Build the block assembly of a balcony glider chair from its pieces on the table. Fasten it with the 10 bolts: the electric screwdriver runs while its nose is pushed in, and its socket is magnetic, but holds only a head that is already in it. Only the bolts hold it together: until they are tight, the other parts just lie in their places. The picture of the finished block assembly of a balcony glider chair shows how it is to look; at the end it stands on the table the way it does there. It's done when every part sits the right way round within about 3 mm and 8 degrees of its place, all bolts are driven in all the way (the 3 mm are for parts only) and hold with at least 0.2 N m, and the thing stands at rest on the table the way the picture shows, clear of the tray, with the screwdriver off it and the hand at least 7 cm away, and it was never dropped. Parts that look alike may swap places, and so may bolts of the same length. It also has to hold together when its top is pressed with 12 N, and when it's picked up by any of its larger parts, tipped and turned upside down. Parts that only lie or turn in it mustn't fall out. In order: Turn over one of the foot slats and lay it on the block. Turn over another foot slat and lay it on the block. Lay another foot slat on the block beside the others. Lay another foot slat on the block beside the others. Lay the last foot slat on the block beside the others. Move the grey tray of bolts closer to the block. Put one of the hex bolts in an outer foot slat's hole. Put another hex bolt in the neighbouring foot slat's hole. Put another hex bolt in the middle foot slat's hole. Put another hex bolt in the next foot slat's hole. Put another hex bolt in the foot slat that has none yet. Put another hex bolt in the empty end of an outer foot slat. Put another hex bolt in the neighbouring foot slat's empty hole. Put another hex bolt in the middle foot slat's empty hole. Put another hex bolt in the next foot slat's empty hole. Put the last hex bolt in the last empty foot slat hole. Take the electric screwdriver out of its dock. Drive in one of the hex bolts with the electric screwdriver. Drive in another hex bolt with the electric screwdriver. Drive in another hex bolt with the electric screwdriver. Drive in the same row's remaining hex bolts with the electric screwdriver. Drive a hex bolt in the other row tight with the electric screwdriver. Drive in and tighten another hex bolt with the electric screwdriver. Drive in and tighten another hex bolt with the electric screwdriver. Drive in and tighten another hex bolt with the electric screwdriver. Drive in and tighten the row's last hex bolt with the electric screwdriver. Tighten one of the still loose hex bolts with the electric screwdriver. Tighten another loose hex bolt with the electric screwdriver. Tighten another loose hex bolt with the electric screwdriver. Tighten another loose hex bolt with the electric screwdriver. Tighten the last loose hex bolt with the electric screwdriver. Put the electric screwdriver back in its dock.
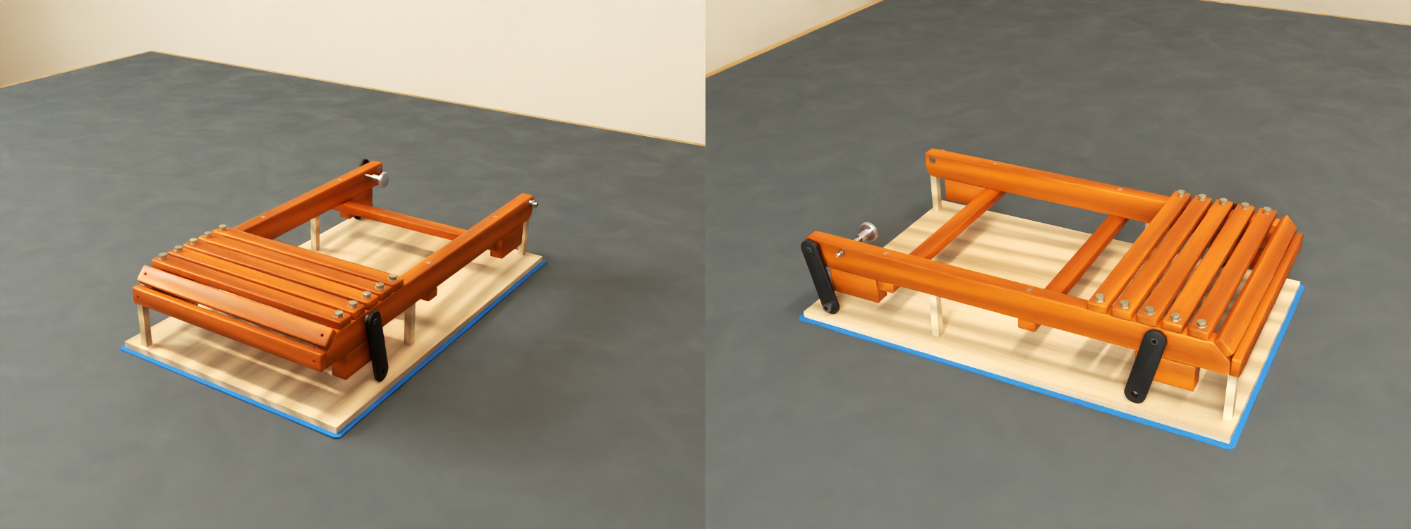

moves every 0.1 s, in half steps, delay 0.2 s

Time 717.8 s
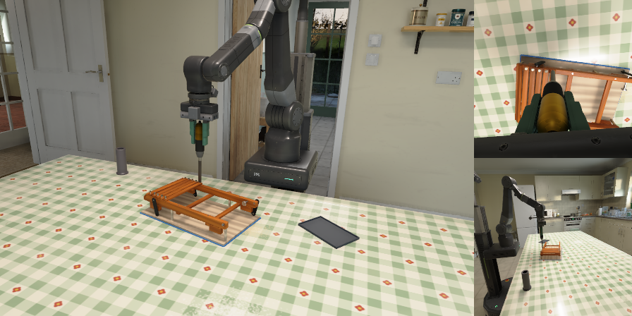C518 R472575515500600499593499464029e530460561

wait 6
R502500502
R502490500
R502478500
R502464500
R500460500
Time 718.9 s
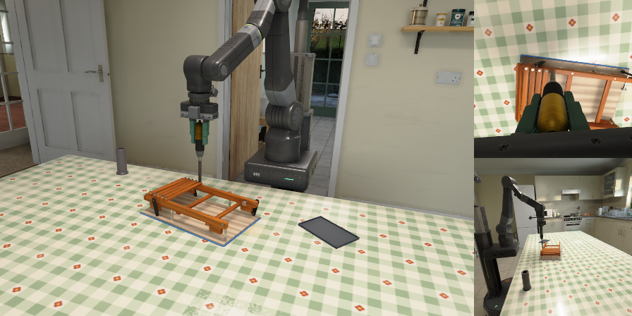C518 R472574515500600500593499464029e530459562

R500466500
R502478500
R502488502
hold
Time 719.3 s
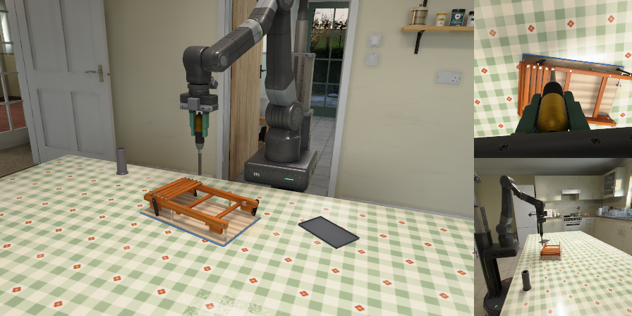C518 R472568515501600500593499464029e532458565

hold
hold
hold
hold
R502498500
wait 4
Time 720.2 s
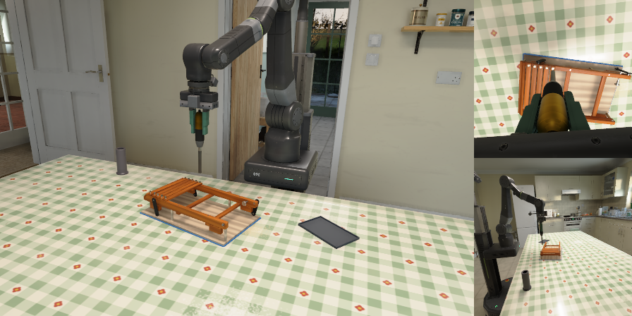C518 R472567515501600500593499464029e533458565

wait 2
R500498500
R497498494500502500500
R490500483500504500500
R478502463500506500500
R464504446500510500500
R454504430500512500500
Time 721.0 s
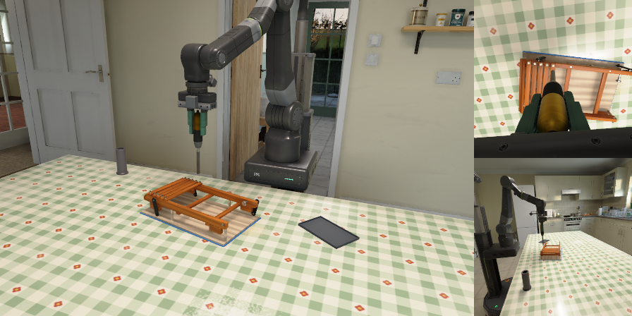C518 R469567511501600500592499462029e530460562

R449504422500514500500
R447506417498514502500
R447508419498514502500
R452506426498512500500
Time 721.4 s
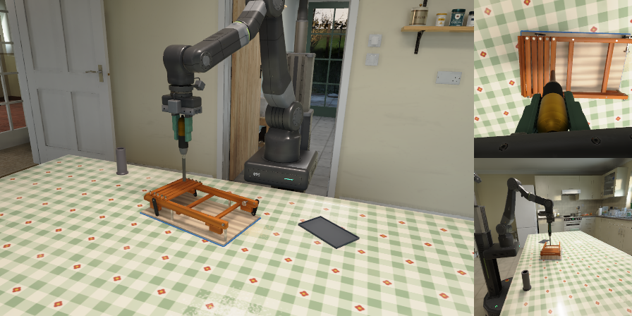C518 R458569495501600500588499453029e520466548

R461506437500512500500
R474508459
R488512481498504502500
R496508496
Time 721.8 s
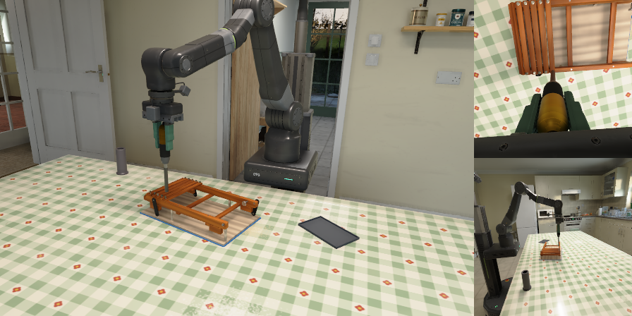C518 R450570482501600500584499446029e514473539

hold
hold
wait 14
R502498500500496500500
R504498502500490500500
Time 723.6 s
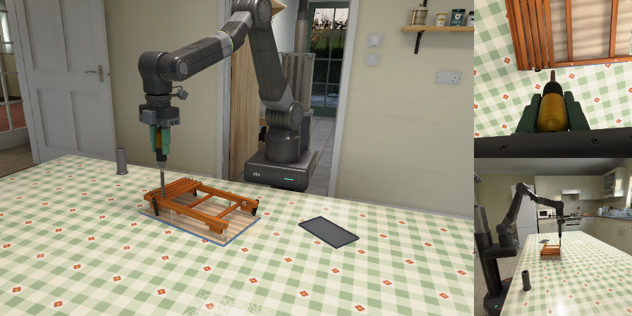C518 R449572480500600499584499445029e512475537

R505498507500480500500
R505496509500472500500
R505496511500466500500
R505496511500464500500
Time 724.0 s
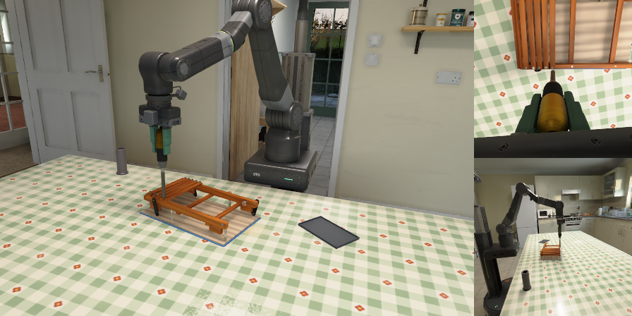C518 R449573481501600499590499457029e512474537

R505498509500470500500
R505500507500482500500
R504502504500490500500
hold
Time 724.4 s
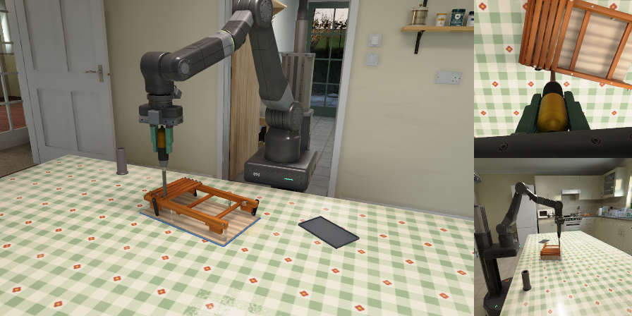C518 R450573482501600499597499476029e513474538

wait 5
R502498500
R502502500
R502504500
R502500502
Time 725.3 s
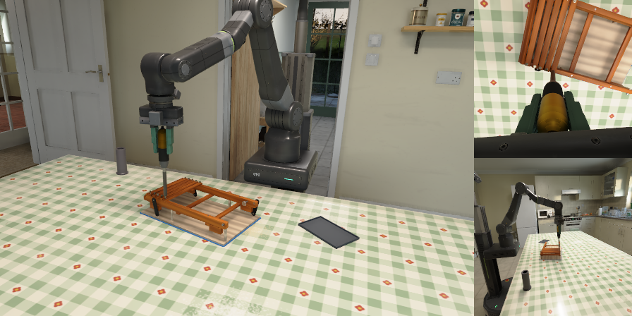C518 R450573483501600499598499479029e513474538

hold
hold
R504496500
hold
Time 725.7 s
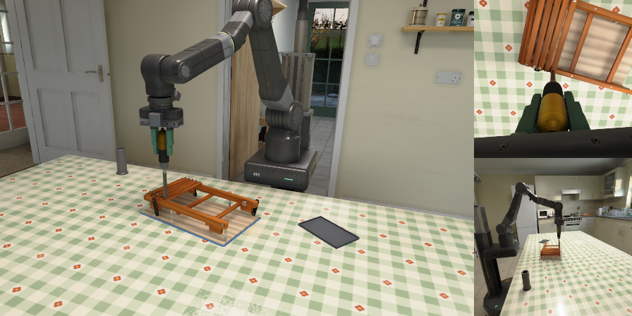C518 R450574483501600499598498479029e512474538

R504498500
R502500500
R502502500
hold
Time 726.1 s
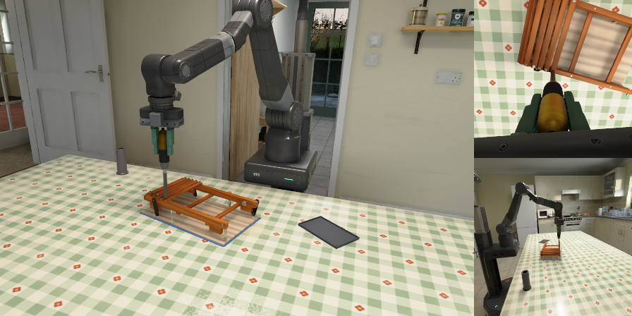C518 R450574482501600499598499479029e513474538

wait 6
R502502502
R502506502
R502508502
R502510502
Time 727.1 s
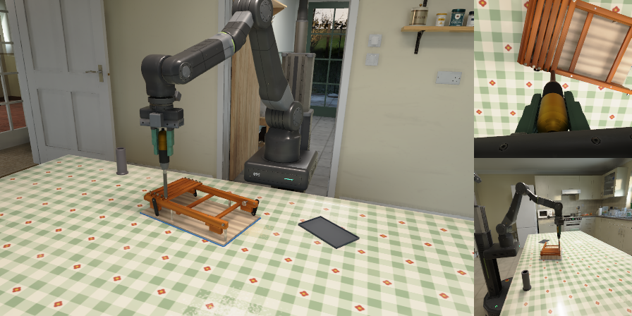C518 R450574482501600499598499479029e513474538

hold
hold
R504506502
hold
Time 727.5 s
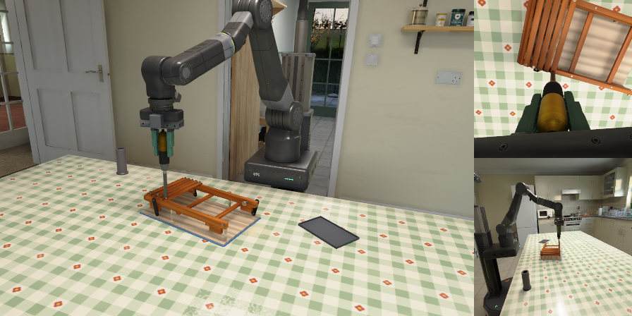C518 R450575482501600499598499479029e512474537

hold
R502506502
hold
hold
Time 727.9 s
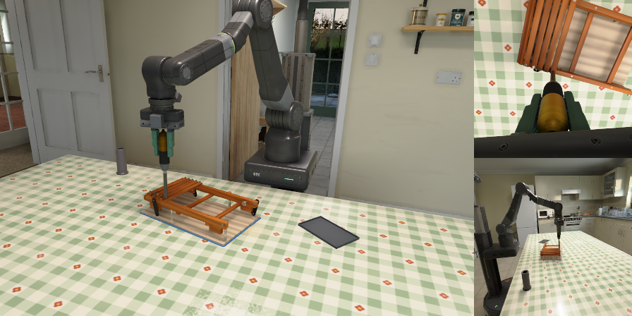C518 R450575482501600499598499479029e513474537

hold
hold
hold
hold
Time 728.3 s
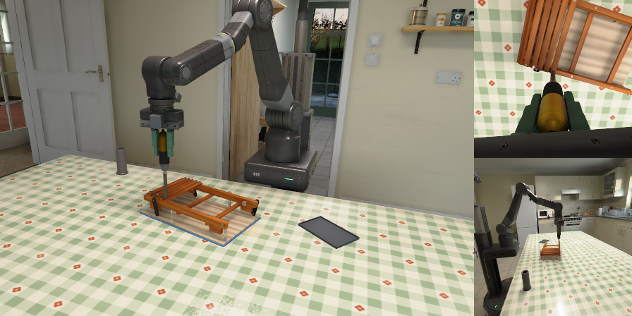C518 R450575482501600499598499479029e512474537

hold
hold
hold
hold
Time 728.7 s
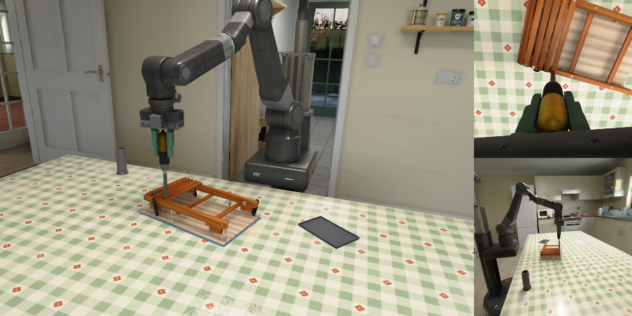C518 R450575482501600499598499479029e512474537

hold
R502508502
R502510502
hold
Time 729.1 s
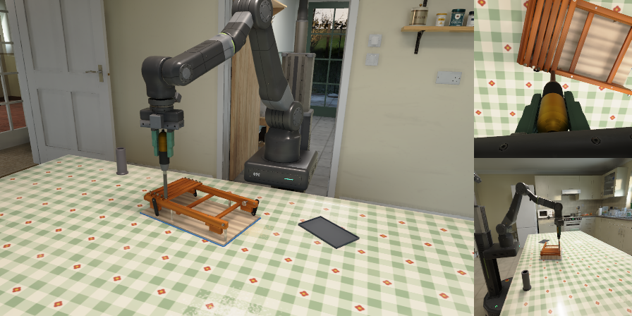C518 R450576482501600499598499479029e512474537

R502508502
hold
hold
hold
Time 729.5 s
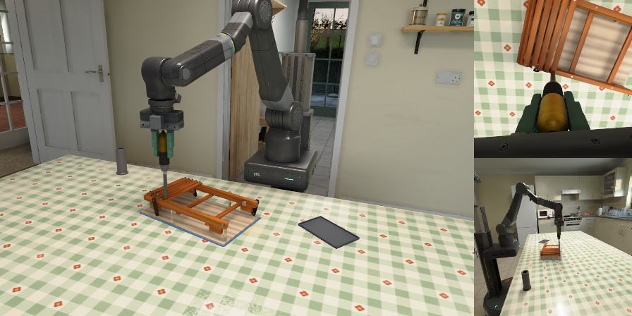C518 R450576482501600499598499479029e512474537

hold
hold
hold
hold
